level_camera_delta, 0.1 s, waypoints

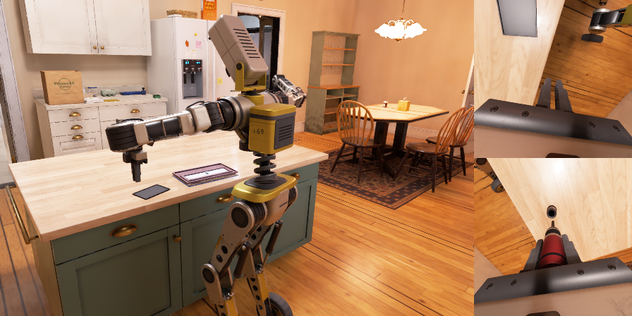R 256 335 2002, 0 100 0, -49 0 87, 35. L -398 480 1235, 0 100 0, 71 0 -70, 9. Base. Camera 620, 1 30 95, 100 -2 0

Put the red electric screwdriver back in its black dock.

R484537490500500500465 L500500500500500500501 B500500500
